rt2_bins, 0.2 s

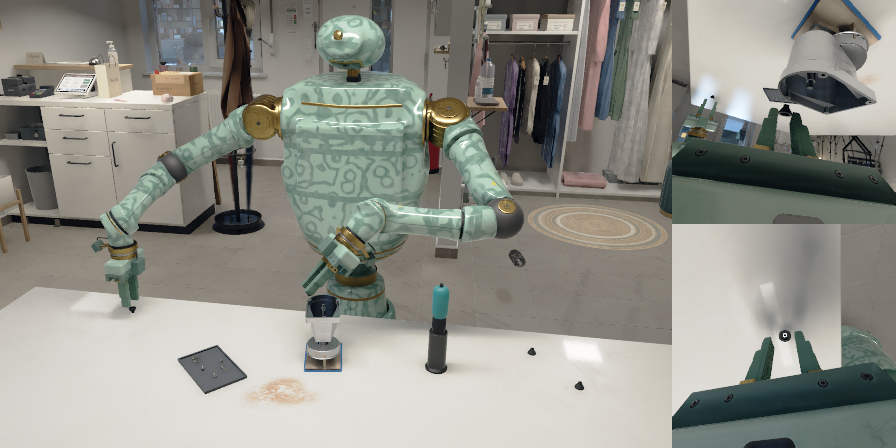R 355 -527 39, 0 0 -100, -100 0 0, 30. L 420 -38 152, 35 -61 -71, 86 50 0, 18. Base. Camera 1554 244 735, -92 -18 -35, -19 98 0

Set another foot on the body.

0 128 128 124 128 128 128 185 128 128 125 128 128 128 215 128 128 128
